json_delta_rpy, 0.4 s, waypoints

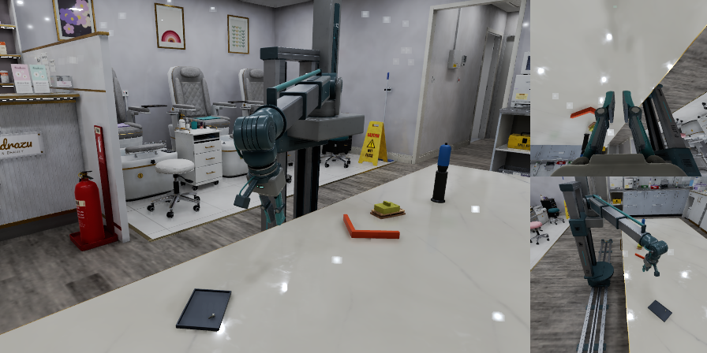R 487 -713 112, -10 37 -92, -97 -26 0, 13. Base. Camera 1037 -1267 425, -70 66 -27, 69 73 0

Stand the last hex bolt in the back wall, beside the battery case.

{"arm": {"position": {"x": 7.7, "y": -58.7, "z": -7.8}, "rotation": {"roll": 6.4, "pitch": 1.8, "yaw": 35.8}}, "base": {"forward": 0.0, "left": 0.8, "turn_left": 0.0}}
